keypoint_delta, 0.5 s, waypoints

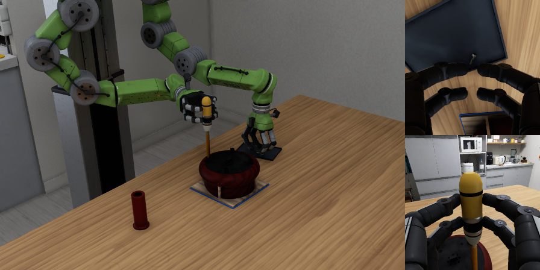R -16 628 1458, 44 0 -90, -90 1 -44, 22, tips 18 -20 145, 18 18 145, -18 19 144, -18 -19 145. L 161 855 1629, -6 100 -5, 62 0 -78, 10, tips 18 13 130, 18 -13 130, -18 -14 130, -18 14 130. Base. Camera 883, -2 43 90, 100 4 0

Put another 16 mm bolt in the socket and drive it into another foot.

R498500501487499494513499507t500526487i500462478m500462478r500540476 L500500500497500504502500497t500500500i500500500m500500500r500500500 B500500500
